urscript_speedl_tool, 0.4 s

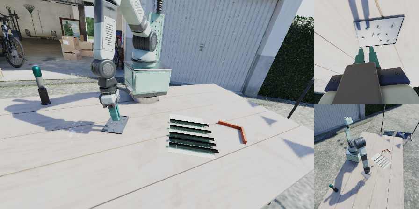R -149 374 548, 19 98 1, -2 -1 100, 17. Camera 451, 5 47 88, 99 -11 0

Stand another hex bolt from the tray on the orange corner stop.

speedl(in_tool([0.062, 0.003, 0.044, 0.18, 0.07, 0.94]), a=5)
rq_move(208)
